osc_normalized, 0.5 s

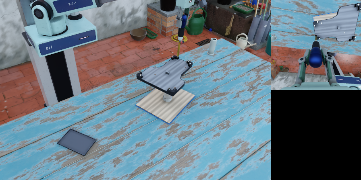R 578 470 390, -2 -1 -100, 18 -98 0, 34. Base. Camera 1347 -303 878, -64 42 -65, 55 83 0

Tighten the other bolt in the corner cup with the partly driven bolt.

[0.004, 0.000, -0.008, 0.000, 0.000, 0.000, 1.00, 0.000, 0.000, 0.000]
